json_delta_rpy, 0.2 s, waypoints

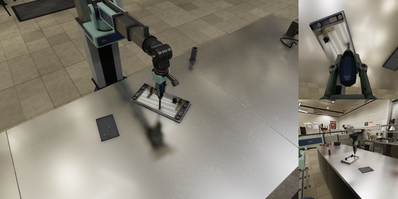R 795 -42 921, 1 0 -100, 19 -98 0, 30. Base. Camera 1359 -471 1647, -56 36 -74, 55 84 -1

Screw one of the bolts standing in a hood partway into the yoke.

{"arm": {"position": {"x": 1.7, "y": -1.1, "z": 0.0}, "rotation": {"roll": -0.1, "pitch": 0.4, "yaw": 0.0}, "grip": 0.01}}
